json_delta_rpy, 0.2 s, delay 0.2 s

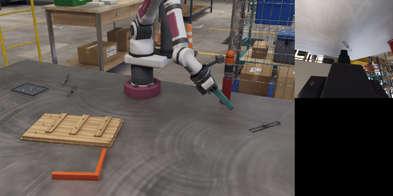R 198 436 859, -26 64 -72, -92 -39 -1, 0. Camera 1176 582 1318, -82 -39 -41, -42 91 -1

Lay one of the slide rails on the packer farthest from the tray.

{"arm": {"position": {"x": -5.0, "y": 8.5, "z": 15.0}, "rotation": {"roll": -0.9, "pitch": -1.0, "yaw": 1.2}, "grip": 0.30}}
